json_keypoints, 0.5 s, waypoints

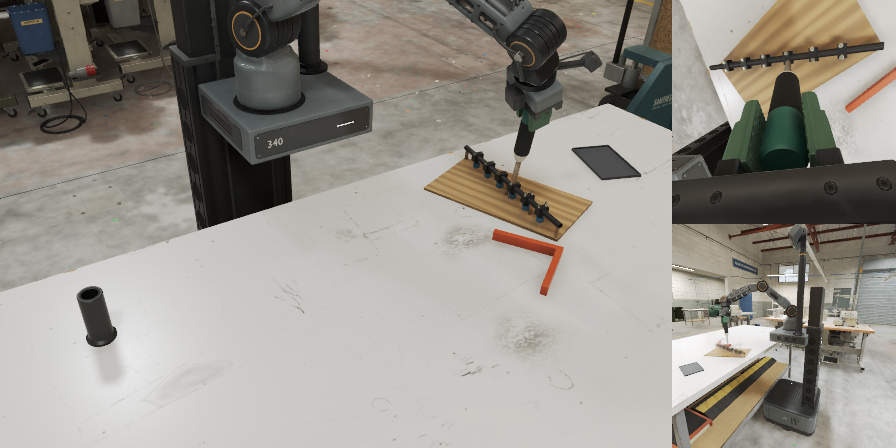R 528 311 236, -24 41 -88, 94 -12 -31, 30. Base. Camera 1267 -544 732, -71 42 -57, 51 86 -1
{"arm": {"points": [556.8, 261.5, 341.6, 504.1, 313.7, 244.1, 551.5, 307.7, 228.2]}, "base": [0.0, 0.0, 0.000]}

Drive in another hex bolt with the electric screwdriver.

{"arm": {"points": [506.2, 328.0, 376.7, 496.8, 355.0, 259.7, 516.5, 351.9, 259.1]}}
